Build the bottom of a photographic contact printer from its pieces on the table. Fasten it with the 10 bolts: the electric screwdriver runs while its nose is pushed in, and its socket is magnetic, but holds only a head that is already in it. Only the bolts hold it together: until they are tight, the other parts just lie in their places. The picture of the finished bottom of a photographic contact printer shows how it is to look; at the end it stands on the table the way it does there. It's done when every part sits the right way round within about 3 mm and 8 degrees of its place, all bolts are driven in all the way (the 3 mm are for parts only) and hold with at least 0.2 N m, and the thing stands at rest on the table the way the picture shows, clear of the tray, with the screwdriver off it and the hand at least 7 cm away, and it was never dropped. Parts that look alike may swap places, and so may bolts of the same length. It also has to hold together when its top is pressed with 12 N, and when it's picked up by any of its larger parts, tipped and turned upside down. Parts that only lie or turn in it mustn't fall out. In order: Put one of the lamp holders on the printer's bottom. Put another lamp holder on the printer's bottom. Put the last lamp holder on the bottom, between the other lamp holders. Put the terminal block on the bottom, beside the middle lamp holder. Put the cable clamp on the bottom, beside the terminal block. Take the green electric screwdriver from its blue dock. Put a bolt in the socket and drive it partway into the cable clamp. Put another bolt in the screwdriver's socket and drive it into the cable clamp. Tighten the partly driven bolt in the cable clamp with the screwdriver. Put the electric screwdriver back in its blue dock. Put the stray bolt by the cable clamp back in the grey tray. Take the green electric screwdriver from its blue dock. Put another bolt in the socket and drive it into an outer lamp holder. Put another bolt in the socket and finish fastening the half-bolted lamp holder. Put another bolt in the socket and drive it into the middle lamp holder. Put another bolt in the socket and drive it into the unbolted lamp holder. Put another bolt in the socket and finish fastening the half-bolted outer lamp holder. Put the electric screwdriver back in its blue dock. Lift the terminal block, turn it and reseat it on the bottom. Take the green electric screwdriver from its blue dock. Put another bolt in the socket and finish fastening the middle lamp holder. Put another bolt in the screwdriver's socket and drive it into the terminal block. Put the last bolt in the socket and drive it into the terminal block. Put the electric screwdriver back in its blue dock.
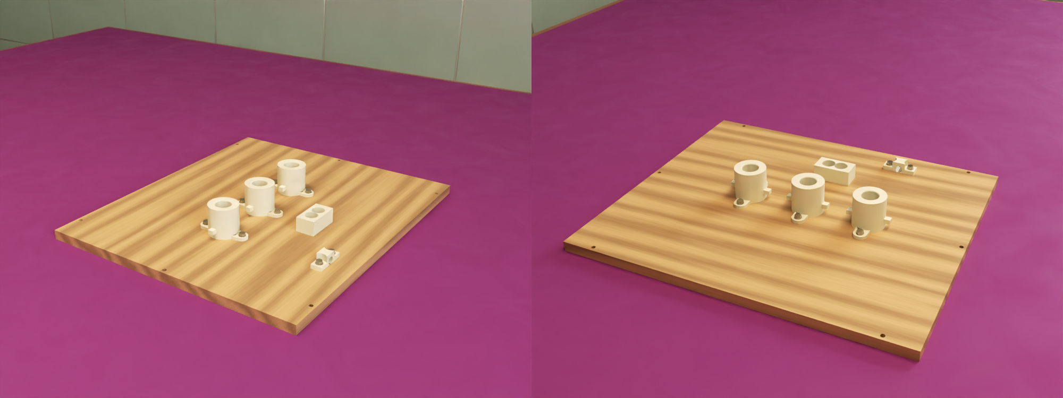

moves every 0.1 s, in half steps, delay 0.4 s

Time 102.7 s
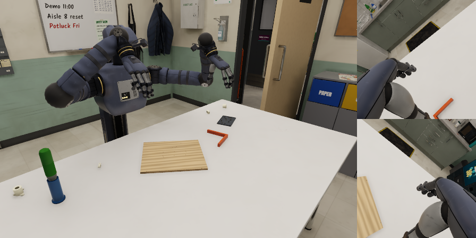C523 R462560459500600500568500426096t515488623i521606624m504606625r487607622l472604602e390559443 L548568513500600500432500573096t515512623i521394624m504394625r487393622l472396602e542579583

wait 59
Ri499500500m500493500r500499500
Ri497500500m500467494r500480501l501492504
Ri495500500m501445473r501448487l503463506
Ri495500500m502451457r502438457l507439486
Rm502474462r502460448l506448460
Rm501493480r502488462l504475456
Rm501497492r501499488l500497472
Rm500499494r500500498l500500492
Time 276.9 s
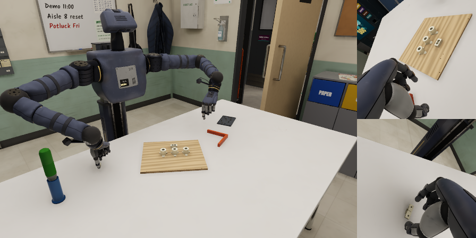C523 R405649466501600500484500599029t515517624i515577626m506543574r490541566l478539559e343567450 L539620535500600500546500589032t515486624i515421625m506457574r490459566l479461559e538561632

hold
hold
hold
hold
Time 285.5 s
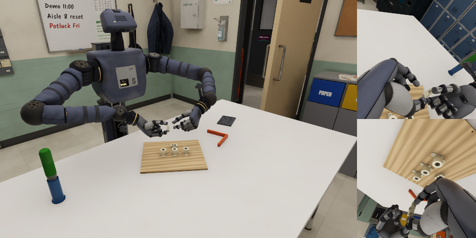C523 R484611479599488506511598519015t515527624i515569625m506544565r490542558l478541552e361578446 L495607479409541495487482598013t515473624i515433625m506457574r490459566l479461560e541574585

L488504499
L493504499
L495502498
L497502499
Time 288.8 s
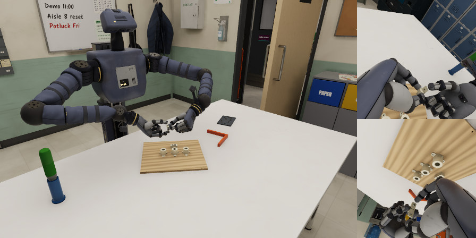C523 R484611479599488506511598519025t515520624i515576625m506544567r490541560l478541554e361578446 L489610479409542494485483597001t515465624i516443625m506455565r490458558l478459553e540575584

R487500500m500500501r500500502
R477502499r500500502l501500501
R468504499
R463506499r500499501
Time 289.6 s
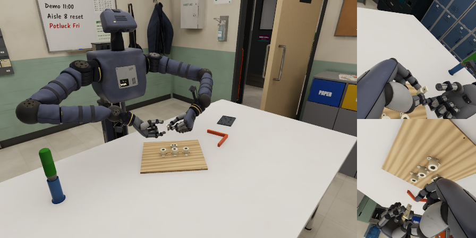C523 R478611479599488506511598519028t515517624i515577625m506543574r490541565l479540559e357577447 L489610479409542494485483597001t515465624i516443625m506455565r490458558l478459553e540575584

R497500499
hold
hold
hold
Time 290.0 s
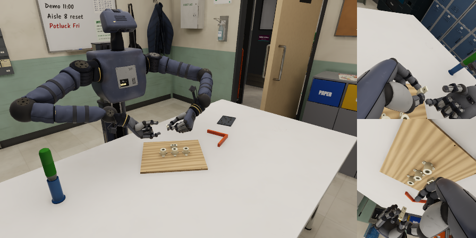C523 R473612479599488506511598519028t515517624i515577625m506543574r490540566l479540559e350575448 L489610479409542494485483597001t515465624i516443625m506455565r490458558l478459553e540575584

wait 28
R502500499501502502500 L501498502501500497500
R503500492506506503500 L506496503501506493500
R504500482512510505500 L513494507502514486500
R507500469522518511500 L522490509501522475500
R511500460529526517500 L528490515501528463500
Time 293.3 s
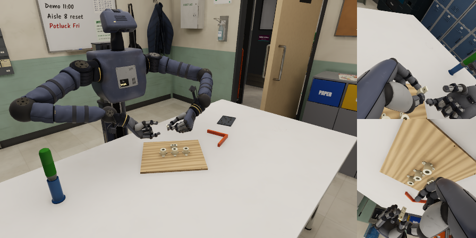C523 R472612479599488506511598519028t515517624i515577625m506543574r490540566l479540559e350575449 L489610479409542494485483597001t515465624i516443625m506455565r490458558l478459553e540575584

R514500450535534520500 L533492524500532453500
R515502443541538522500 L533496533499534446500
R513502443543540523500 L528508542498528440500e505436506
R510502445544540524500e527486491 L523522549496520437500
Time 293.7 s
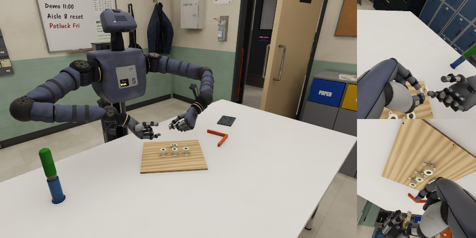C523 R473612475600492497508596527028t515517624i515577625m506543574r490540566l479540559e351574448 L491610480414551502492484598001t515465624i516443625m506455565r490458558l478459553e541571582

R502502452544540524500 L516534557494514436500
R494502458542538524500 L512546562490506438500e506450537
R490498467538534521500 L507546557487500444500e501446533
R484500474534532518500 L504550555488496450500
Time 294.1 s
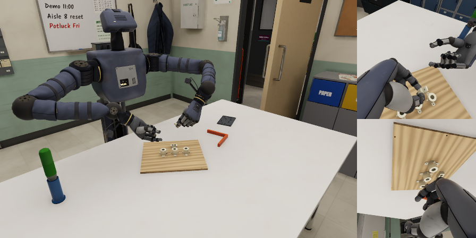C523 R476614462595512472505585552028t515517624i515577625m506543574r490540566l479540559e356572446 L499611488442579518508484598000t515465624i516443625m506455565r490458558l478459553e542560581

R479502477534532518500 L501558554488492455500
R481498472534532518500 L499560550487488457500
R479502473538534521500 L498568548484486461500
R475502470541536522500e505486497 L498566539485488467500
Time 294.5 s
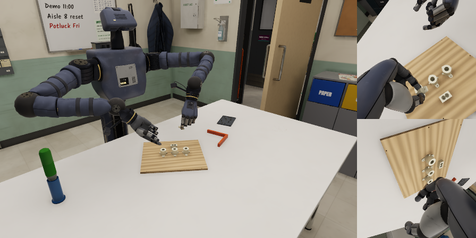C523 R475615452580539455509567574029t515517624i515577625m506543574r490540566l479540559e359569445 L504620500484598514507487599000t515465624i516443625m506455565r490458558l478459553e543548588

R473502469542538524500 L497564529490490476500
R466502473542540524500 L497554515494494485500
R458502479543540523500 L498542505496498493500
R448502486543540523500 L501528502
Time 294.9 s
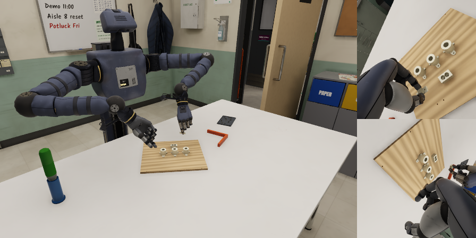C523 R470616447562562451520548586029t515517624i515577625m506543574r490540566l479540559e360568444 L505633510514599505496496600000t515465624i516443625m506455565r490458558l478459553e544555592

R440504493544540524500 L501516502
R434506498544540524500
R434506498542538524500 L500502500
R441506499535532520500
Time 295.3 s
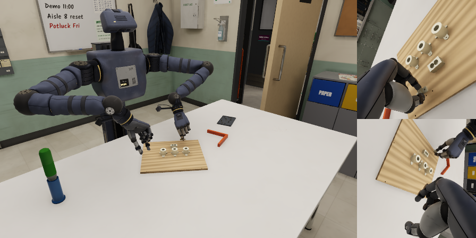C523 R462617442536584460540525588029t515517624i515577625m506543574r490540566l479540559e359566444 L505645514525597500491502600000t515465624i516443625m506455565r490458558l478459553e543566592

R451504501529526517500e473490509
R465504502522520511500
R480502501514512509500
R491504500507506505500
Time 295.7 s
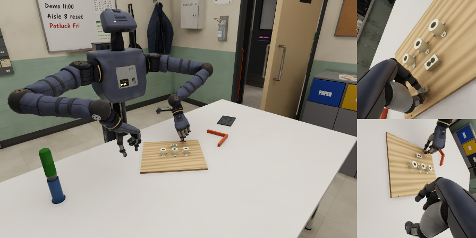C523 R447619442511598483562506578029t515517624i515577625m506543574r490540566l479540559e353566446 L505647514526597500491502600000t515465624i516443625m506455565r490458558l478459553e543567592

hold
R500500500
hold
hold
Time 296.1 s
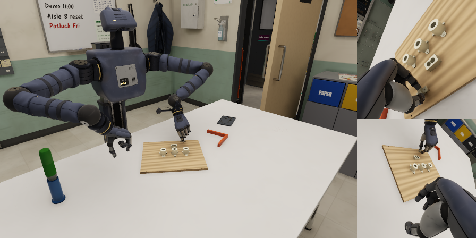C523 R439620442501600499573500569029t515517624i515577625m506543574r490540566l479540559e349565447 L505647515526597500491502600000t515465624i516443625m506455565r490458558l478459553e543567591

hold
hold
hold
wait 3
L500504500
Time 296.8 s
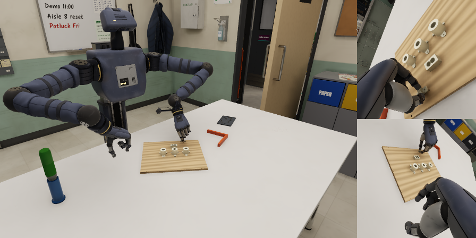C523 R439620442500600500573500568029t515517624i515577625m506543574r490540566l479540559e349565447 L505647514526597500491502600000t515465624i516443625m506455565r490458558l478459553e543567591

L498506501499500498500
L498508501
L498510501
L498508501
L498506501
hold
Lt501495499
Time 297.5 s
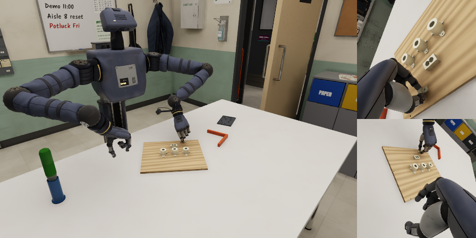C523 R439620442500600500573500568029t515517624i515577625m506543574r490540566l479540559e349565447 L505648515526596500491503600000t515465624i516443625m506455565r490458558l478459553e543568591

L500502500500498500500
hold
hold
hold
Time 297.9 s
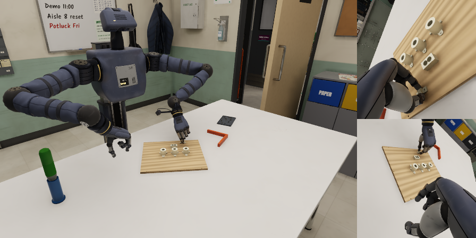C523 R439620442500600500573500568029t515517624i515577625m506543574r490540566l479540559e349565447 L505649515526596499491503600000t515465624i516443625m506455565r490458558l478459553e543569591

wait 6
Lt501498499i501502499
Lt500501500i500499500
Lt500502500i500498500
Lt500501500i499500500
L501502502t500503500i499499500
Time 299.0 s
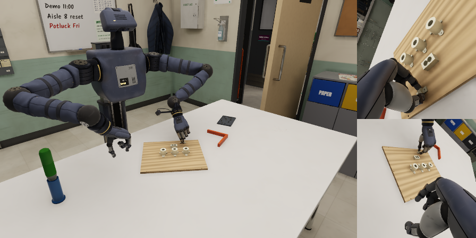C523 R439620442500600500573500568029t515517624i515577625m506543574r490540566l479540559e349565447 L504649515527596500490503599000t515465624i516443625m506455565r490458558l478459553e542569591

Lt500506501i499495500m500500501
Lt500508501i499493500m500500502r500500503l500501502
Lm500501506r500501505l500501504
Lt501506500m500501507r500501506l500501505
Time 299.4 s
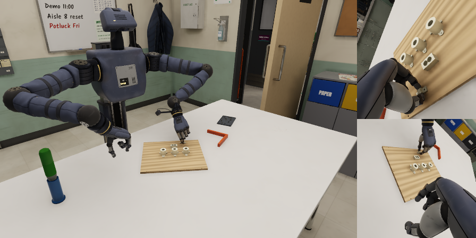C523 R439620442500600500573500568029t515517624i515577625m506543574r490540566l479540559e349565447 L504649514527596500490503599002t514465624i516441625m506455565r490458558l478459553e542569591

Lr500501505l500501504
Lt502505501m500500503r500501503l500501503
hold
Lm500500501r500500501
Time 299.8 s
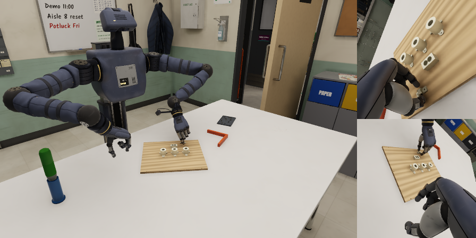C523 R438620442500600500573500568029t515517624i515577625m506543574r490540566l479540559e349565447 L505649515527596500490503599010t514470624i515435625m506456569r490459562l479460556e542569591

hold
Lt502503501
hold
hold
hold
Lt503503501
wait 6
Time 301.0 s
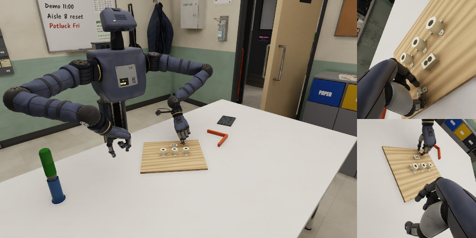C523 R439620442500600500573500568029t515517624i515577625m506543574r490540566l479540559e349565447 L505649515527596500490503599011t515472625i515434625m507456574r490459566l479461559e543569591

hold
hold
hold
hold
hold
Lt503502501
hold
hold
hold
hold
hold
hold
hold
Lt503503500
Lt504503500
hold
hold
hold
L498502501500500500500t503502500
hold
hold
Lt502501501
hold
hold
hold
L500504500
Lt501501500
hold
Lt501500500
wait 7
Lt500500501
Lt500499501
hold
hold
Lt501500500
Lt501500499
hold
hold
hold
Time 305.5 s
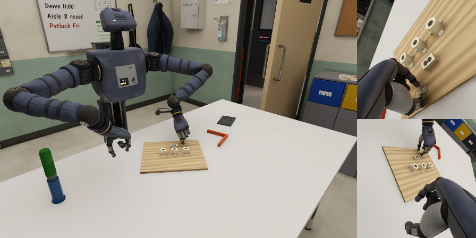C523 R438620442500600500573500568029t515517624i515577625m506543574r490540566l479540559e349565447 L504649515527596500490503599011t515472625i515434625m507456574r490459566l478461559e542569591

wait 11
Lt501499501
hold
hold
Lt501499500
hold
hold
Rt500499500
R497500495497502499500t500497500i500503500 L502500499
R495502487492504497500t500499500i500501500 L500492500t501500499
R489502474484506495500t500491500i500508500 L500478500
R482500462476510492500t501496500i500503500 L498464501t499500500
R474500450468516490500t501492500i500507500 L503450505
R470502441462518488500t500491500i500508500 L512436510499502503500t499500500
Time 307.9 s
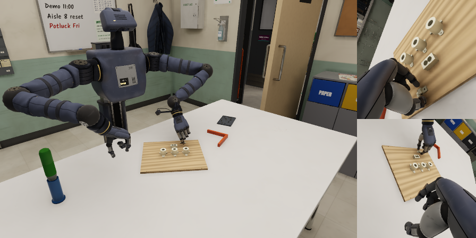C523 R438620442500600498574501567031t514515624i515579625m506543574r490540566l479540559e348565447 L505649515527596500490502599011t515471625i515434625m507456574r490459566l478461559e542569591

R462506441458520488500t500492500i500508500 L528428515
R457508448453522488500t500490500i500510500 L542426521500502504500
R448508461452522489500t500494500i500506500 L549426524501504506500
R444506475451522487500t500488499i500511498 L552428527499504507500
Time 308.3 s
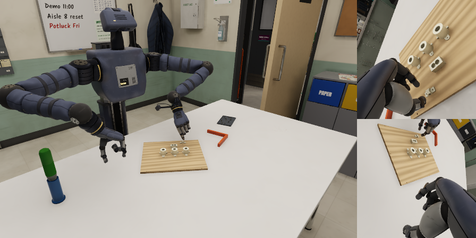C523 R434620432505598479580509559041t515508624i515585626m506543574r490540566l479540559e342563450 L505640515526596500490503599011t515471625i515434625m507456574r490459566l479461559e543565593

R445508486455520487500t500490499i500509498 L550434526498502505500e485458580
R453506493462518488500e454486542 L542446524500502504500
R457506495466516491500 L535454520500502504500
R460506496467514492500 L536458517500502504500
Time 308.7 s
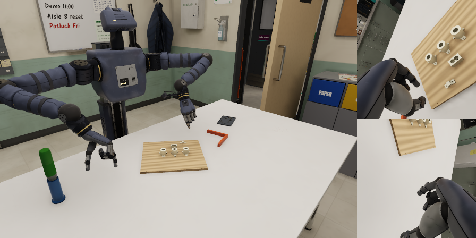C523 R424621420507584446589519541058t515497624i515597626m506543574r490540566l479540559e329560458 L514625520523597499493503600011t515471624i515434625m507456574r490459566l479461559e544555607

R459510503469512492500 L534462518
R459506508469514492500 L534458518499502503500
R456506511469514492500e481500524 L535458520499502503500
R457504513469514492500 L536458522500502504500
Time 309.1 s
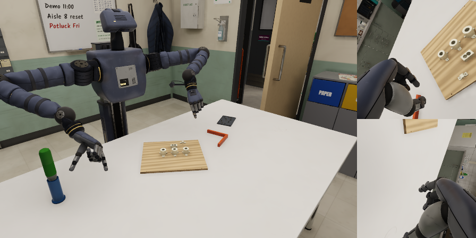C523 R414622418504566425595521523071t515488623i515605624m506543574r490540566l479540559e319556467 L522613525519598498494503600011t515471624i515434625m507456574r490459566l479461559e541547622

R450504521466516491500 L542458525500502504500
R440506531460518489500 L549456529501502506500e482500539
R434508539460518487500 L556462539501504506500
R434508543460518489500 L569470550500504509500
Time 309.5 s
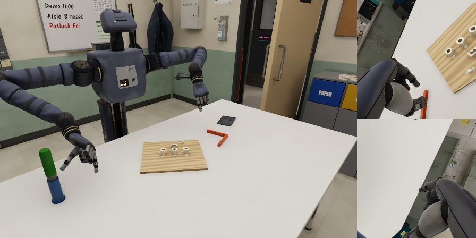C523 R405623419499547412598518509071t515488623i515605624m506543574r490540566l479540559e314554472 L529605529517599497496504600011t515471624i515434625m507456574r490459566l479461559e537547631

R444506540466516491500 L578482559500506509500
R459504530475512495500e520514474 L585492564500506509500e480516535
R475502517485506497500 L586500566499506512500
R489502506493504499500 L584502567499506512500
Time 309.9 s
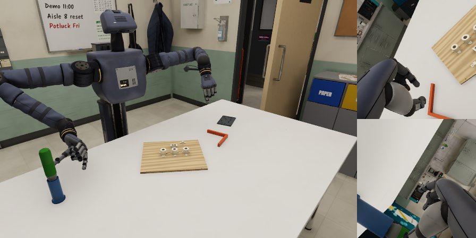C523 R391623426490522403599510492071t515488623i515605624m506543574r490540566l479540559e312555474 L540596536512599497498503600011t515471624i515434625m507456574r490459566l479461559e533548640

L580504567501506511500
L574510565500506509500
L568524562500506509500
R500500500 L564538562500504509500
